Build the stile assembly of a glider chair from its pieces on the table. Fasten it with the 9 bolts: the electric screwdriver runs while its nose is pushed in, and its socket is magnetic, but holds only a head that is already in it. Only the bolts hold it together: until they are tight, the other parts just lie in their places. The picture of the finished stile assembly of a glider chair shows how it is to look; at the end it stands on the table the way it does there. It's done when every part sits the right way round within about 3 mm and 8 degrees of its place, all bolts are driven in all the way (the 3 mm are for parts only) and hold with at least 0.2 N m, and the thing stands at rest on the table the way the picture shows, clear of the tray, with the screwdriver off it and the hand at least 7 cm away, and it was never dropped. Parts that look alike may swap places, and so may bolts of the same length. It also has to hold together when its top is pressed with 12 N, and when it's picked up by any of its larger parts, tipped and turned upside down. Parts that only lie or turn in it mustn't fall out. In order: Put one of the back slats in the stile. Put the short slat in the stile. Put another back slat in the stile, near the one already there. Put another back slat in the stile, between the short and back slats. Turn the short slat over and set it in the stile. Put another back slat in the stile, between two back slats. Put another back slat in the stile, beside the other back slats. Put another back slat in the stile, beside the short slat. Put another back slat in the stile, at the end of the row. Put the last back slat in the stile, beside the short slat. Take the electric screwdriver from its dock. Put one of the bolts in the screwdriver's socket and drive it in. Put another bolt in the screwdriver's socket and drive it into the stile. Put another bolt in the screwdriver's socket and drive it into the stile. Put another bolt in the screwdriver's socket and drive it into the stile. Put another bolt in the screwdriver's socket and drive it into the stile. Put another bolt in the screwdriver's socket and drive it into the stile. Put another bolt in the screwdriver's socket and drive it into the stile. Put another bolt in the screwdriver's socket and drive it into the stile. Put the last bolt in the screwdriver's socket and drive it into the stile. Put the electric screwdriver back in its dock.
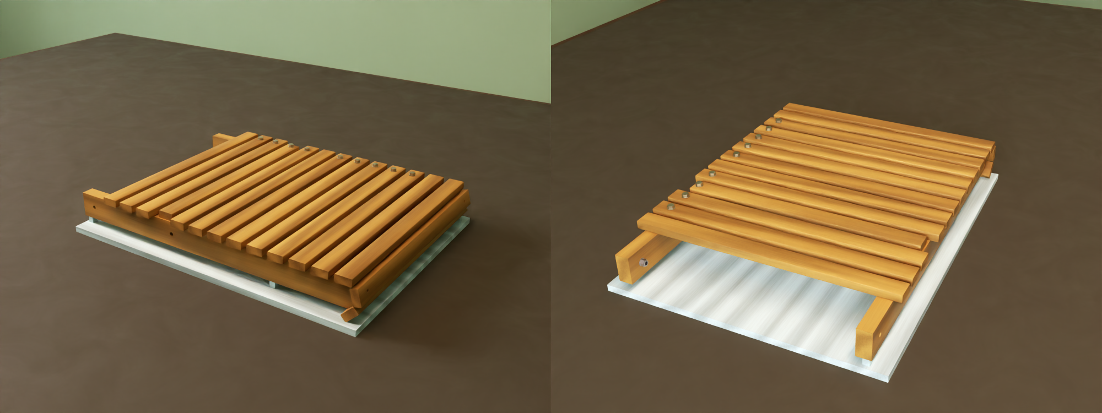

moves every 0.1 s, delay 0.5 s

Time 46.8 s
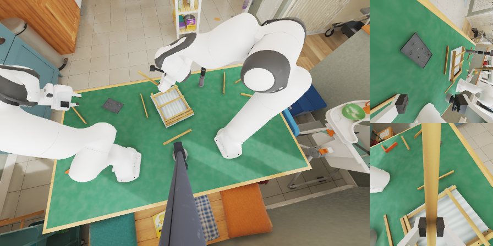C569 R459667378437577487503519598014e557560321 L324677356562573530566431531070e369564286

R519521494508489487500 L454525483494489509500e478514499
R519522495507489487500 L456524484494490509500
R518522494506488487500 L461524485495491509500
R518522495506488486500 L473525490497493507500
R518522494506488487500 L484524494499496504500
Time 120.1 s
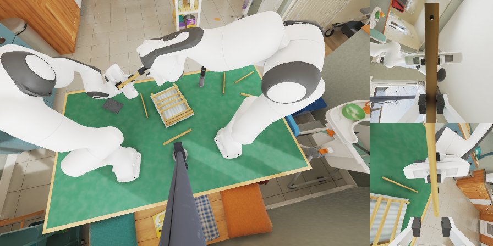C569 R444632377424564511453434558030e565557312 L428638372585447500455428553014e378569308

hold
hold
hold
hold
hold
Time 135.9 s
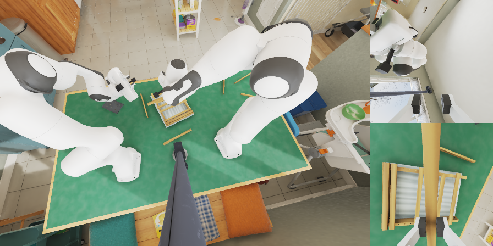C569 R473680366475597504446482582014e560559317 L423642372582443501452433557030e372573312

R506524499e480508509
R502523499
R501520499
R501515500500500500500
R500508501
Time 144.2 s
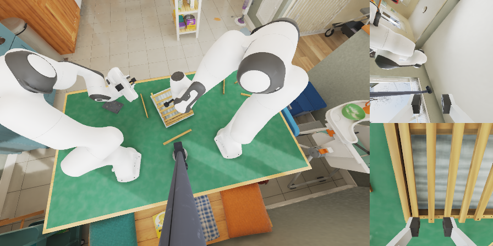C569 R490697362499600500454499589034e555561321 L423642372582443501452433557030e372573312

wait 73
R499499500500501500536 L497500499
R495498500500503499500 L490500498
R488495500501506498500 L480500496
R481492499502510498500 L469500494
R475490499502514497500 L459500492
R471489499502516497500 L452501491
R469489499502517497500 L449500490
R468490500502518497500 L447500489
R468492500503518496500 L447500489
R468493499504518497500 L447500489
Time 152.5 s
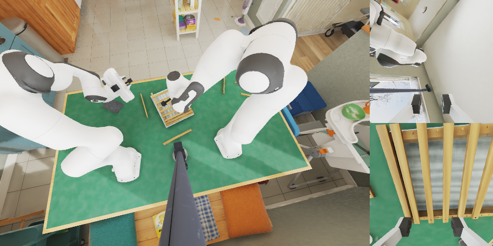C569 R484695362502600502465499594070e553561321 L413642369582443501452433557030e368573310

R468494499504517497500 L447500489
R468496499503517497500 L446501489
R468497499504517497500 L447500489e476515492
R468498499504518498500 L448500489
R468499499505517498500e476514497 L452500490
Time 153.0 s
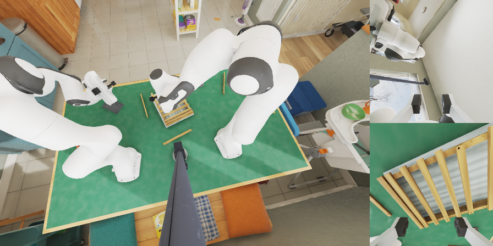C569 R467690361510599504497496600070e544564322 L386642364582443502453433557030e359577306

R469501500505517497500 L460500491
R468503498505517497500 L469500493
R469505499506517498500 L478500496
R468506498506517498500 L486500498
R468506499506517498500 L494500499
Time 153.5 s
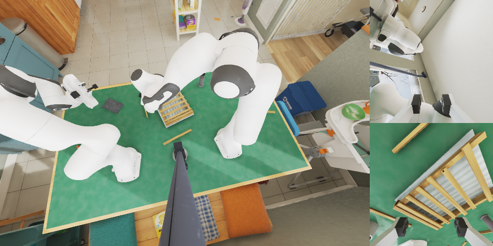C569 R450688361517598507530489595070e532571323 L358642358582443501453433557030e348584302

R468508500506517498500
R468510499506516498500 L500500500
R468511498507516498500
R468512499508517499500
R468514499507517499500
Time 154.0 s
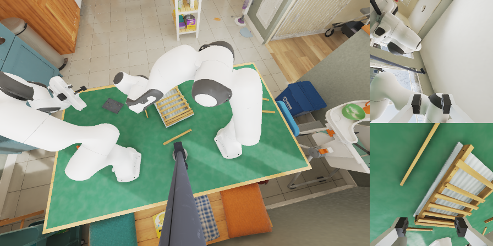C569 R433690360525596509558477578070e518583322 L345642355582443501453433557030e343588301

R470515500507516499500
R473516499506513499500
R479519500505510499500
R487521501503506499500
R495518500
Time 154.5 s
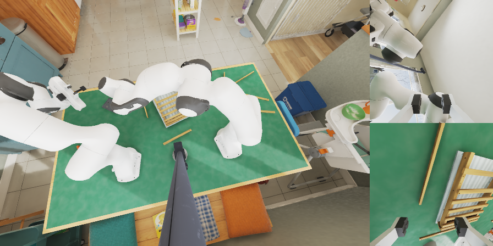C569 R416695360532594512579467552070e504602321 L345642355582443501452433557030e343588301

R499512500
R500506500500500501500
hold
hold
hold
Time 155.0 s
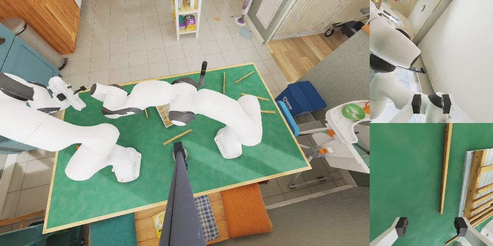C569 R405704360537592513586461533070e497624323 L345642355582443501452433557030e343588301

hold
hold
hold
hold
hold
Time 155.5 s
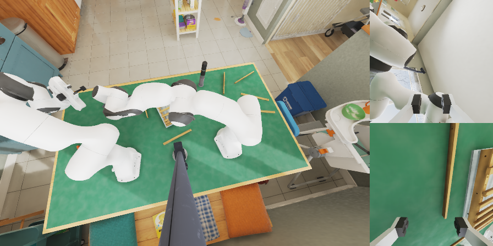C569 R405707359536592513586462533070e497624322 L345642355582443501452433557030e343588301

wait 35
R500500501500500500460
R500500503499500500460
R502501508497501502460
R504501515493501504460
R506501521489502506473
R508502527486502507500
R510503531485503508500
R510502533484503509500
R509501532484503509500
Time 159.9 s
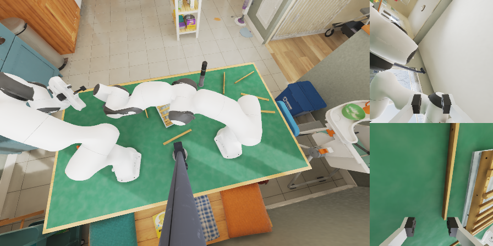C569 R406707363534594509588465534033e498622325 L345642355582443501452433557030e343588301

R508504529485503508500
R507507524487503507500
R505513517491502505500
R503518509495501503500
R501520503
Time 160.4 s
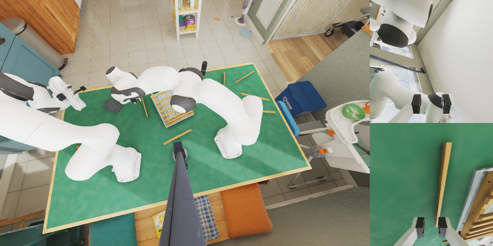C569 R411708378520596482592488536021e503619339 L345642355582443501452433557030e343588301

R500515501
R500510501
R500508500
R500506500
hold
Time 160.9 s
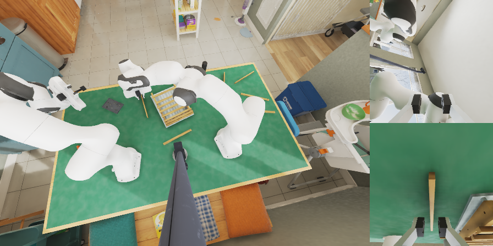C569 R413715386512594468594500535021e506627347 L345642355582443501452433557030e343588301

hold
R500500500500500500480
hold
hold
hold
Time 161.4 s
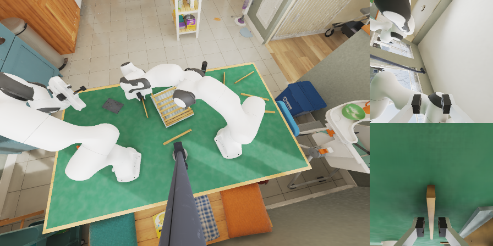C569 R413719386511594468594500534021e506629347 L345642355582443501452433557030e343588301

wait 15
R500498500
R500492500
R500483500
R501476500500499501500
R504474500499497502500
R509475501497494504500
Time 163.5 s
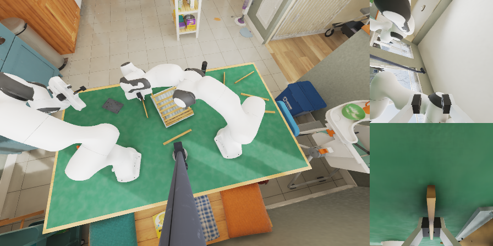C569 R413719386511594468594500535006e506629347 L345642355582443501452433557030e343588301

R514477501496491507500
R518479500495488509500
R520481499495486510500e517465501 L501500501501500500500
R522482500494486511500 L507500502503499501500
R522480500494486511500 L514500504506498502500
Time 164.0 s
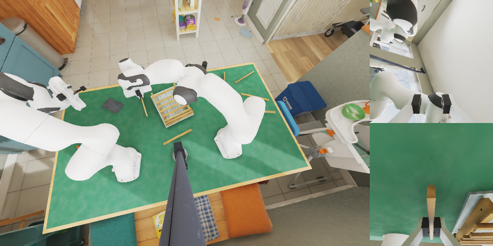C569 R414709386510594467593503537006e508618347 L345642355582443501452433557030e343588301

R522480501495486511500 L523499507509497504500
R522481499495486512500 L530499509513497506500
R523481500495486512500 L537497511516496507500
R523481500495487512500 L540498512517496508500
R522480499496487512500 L541499513517496508500
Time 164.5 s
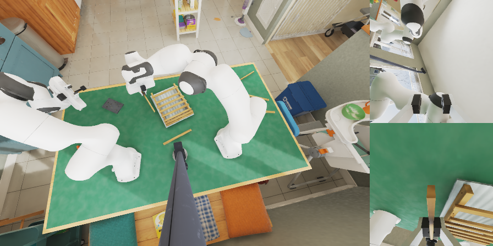C569 R424698386501592460579523557006e518599349 L347642356582443500452431554030e344587301

R522481499496487513500 L541499513517496507500
R522481500497487513500 L540499513517496507500
R523481501497487513500 L541498513518497507500
R522480500497487514500 L541497513518498507500
R522481500497488514500 L541498512518498506500
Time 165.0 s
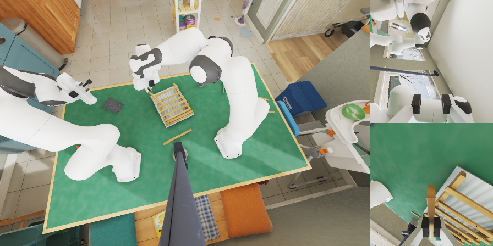C569 R436688386492588452554544572006e530586350 L365642361588454492458414530030e353580303

R523482500498488514500 L541498512518498506500
R523481500498488514500 L541499512518499506500
R523481501499488515500 L540498512519500506500
R523481501499488515500 L540499512519500505500
R522481500499489515500 L541498512518500504500
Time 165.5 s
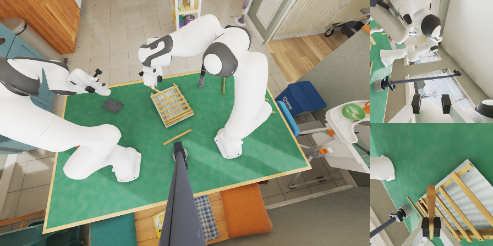C569 R448678385483582445521557579006e541577349 L387641368593468484467406497030e364573304

R521481500499489515500 L541499511518501504500
R522481499500489515500 L540499512519501504500
R523481500500490515500 L540499512519502504500
R523481501500490516500 L541498512518502504500
R523481501500490516500 L541498511518503504500
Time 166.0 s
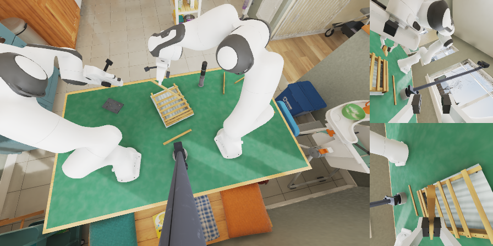C569 R460668385474575439486559579006e551570345 L408640374596484476476410463030e375568304

R522481500501490516500 L541498511519503504500
R522481500501491516500 L540499512519504503500
R523481501501491516500 L541499512518505503500
R523481501502491517500 L541499511518505502500
R522481500502492517500 L541498511518505502500
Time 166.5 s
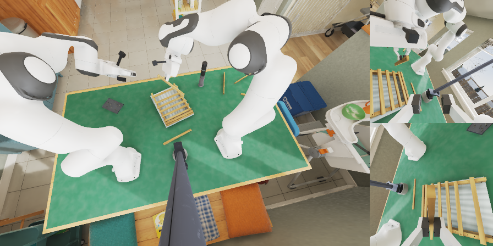C569 R472658385465566434454549574006e559565339 L430640381595500469479427435030e384566305

R522481500502492517500 L540498512518506502500
R522481501502493517500 L540498513518507502500
R522481501503493517500 L540499512517507502500
R522481501503493517500 L541499511517507502500
R522481500503493517500 L541499511517508502500
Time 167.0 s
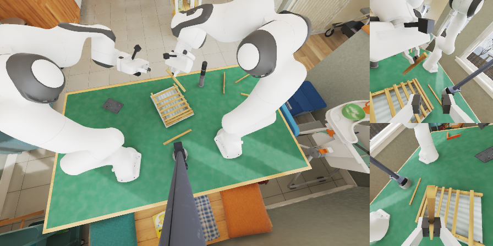C569 R484648385457557430430528565006e564561332 L452639386592516463474453416030e390566307

R522481500503494518500 L539499511517508502500
R522481500504494518500 L536500510515508501500
R523481501504495517500 L533502505512506501500
R521483501503495516500 L528505501508504501500
R518485501503496514500 L521505497
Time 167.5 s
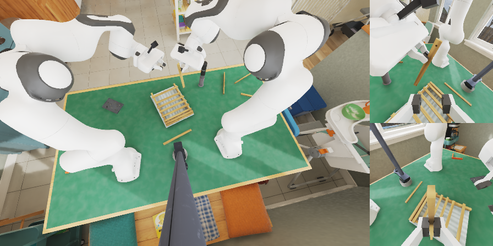C569 R495637385450547427417498556006e568559327 L474638392585531458463481409030e395569314

R514488500502496511500 L512506496
R510491500502497508500 L505503497500499500500
R506495501501498505500
R503498501 L500500500
hold
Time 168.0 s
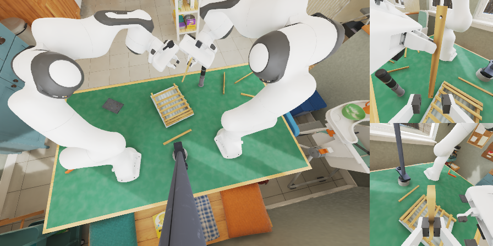C569 R507628385444536425418467546006e571558324 L491639395579542456452500412030e399572319

hold
L500500500
hold
hold
hold
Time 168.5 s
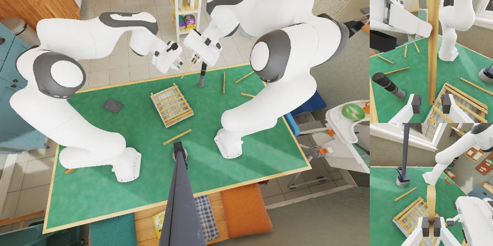C569 R511624385443532424420458542006e572558324 L494640394580542457452500412030e399572319

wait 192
R500500501499502499500 L499500501500498501500
R500501502499504497500 L499500502499496503500
R499502505498507494500 L497500504497494505500
R499503507497510492500 L496501505496491507500
R499503508497512490500 L495501507495488508500
R498503508496514489500 L496501507495486509500
R498504509496514489500 L495502508495485509500
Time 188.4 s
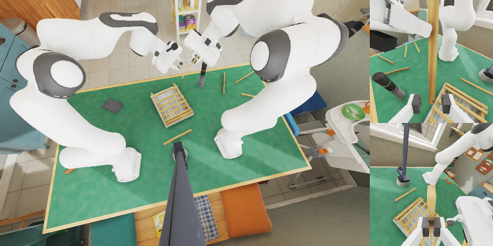C569 R511624385442531425420459544006e572558323 L493641394580543458454499411030e400571318

R499505509496514489500 L495501508495485509500
R499504509495515489500 L494501508494485508500
R498504509495515490500 L494501508495485508500
R498504510495515491500 L494502508495485508500
R498504510495516491500 L495501507495484507500
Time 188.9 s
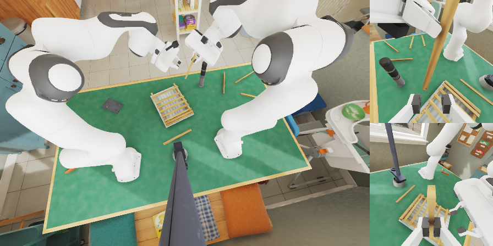C569 R510626389434537435426476562006e572557319 L491641398581551471474486404030e402568313

R499504510494516491500 L495501507495484506500
R499504510494516492500 L495500508495484506500
R500504509494516492500 L494501509495484505500
R499503509494516493500 L494501508496483505500
R499504509494516494500 L494501507496483504500
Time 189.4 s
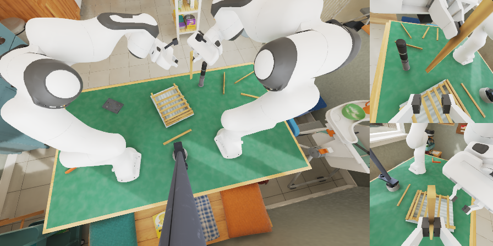C569 R509629395426545450443497582006e572557314 L488642402578561487504474404030e404565307

R499505510494517494500 L496501507496485504500
R499504510494517494500 L500506507497488503500
R498504509493517495500 L506510506498491502500
R498503509493517496500 L509511504499495501500
R499504509493517497500 L509509502
